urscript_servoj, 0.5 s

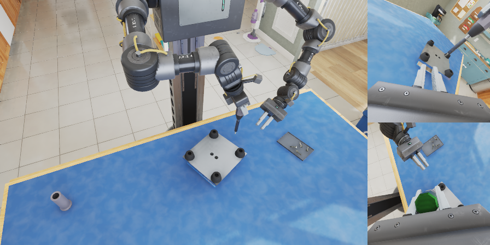R joints 80 12 -89 103 -65 -11 88, 460 46 297, 2 43 -90, 100 -4 1, 32. L joints 35 51 -91 95 10 15 -112, 454 168 143, 41 -85 -34, -76 -52 38, 16. Torso joints 898. Base. Camera 981 -349 929, -63 18 -75, 31 95 -2
servoj([1.3882, 0.2133, -1.5542, 1.8008, -1.1427, -0.1897, 1.5436]) # right
rq_move(180) # right
servoj([0.6170, 0.8898, -1.5898, 1.6554, 0.1660, 0.2559, -1.9545]) # left
rq_move(217) # left
set_torso([0.898])
set_base([0.000, 0.000, 0.0000])

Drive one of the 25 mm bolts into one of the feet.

servoj([1.3264, 0.4652, -1.5803, 1.8412, -1.0740, -0.1519, 1.3209]) # right
rq_move(255) # right
servoj([0.8409, 0.9140, -1.5574, 1.6586, -0.3828, -0.0470, -1.1289]) # left
rq_move(220) # left
set_base([0.000, 0.000, 0.0004])
